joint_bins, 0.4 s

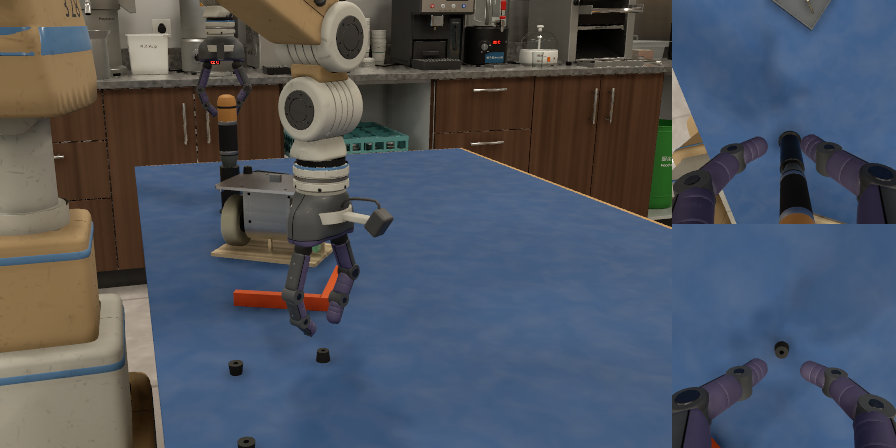R joints 92 57 -123 91 -57 0 -91, 358 -440 814, -1 0 -100, -82 -58 0, 26, tips 0 -22 146, 0 21 146. L joints 119 49 -126 113 -70 11 -39, 360 349 956, 1 0 -100, 98 -17 1, 26, tips 0 22 146, 0 -21 147. Torso joints 528. Base. Camera 167 -1175 1139, 26 93 -27, 96 -27 0

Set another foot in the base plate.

113 120 127 114 141 127 124 53 128 128 128 128 128 128 128 128 128 128 128 128 128 54 128 128 128 128 128 128 128 128 128 128
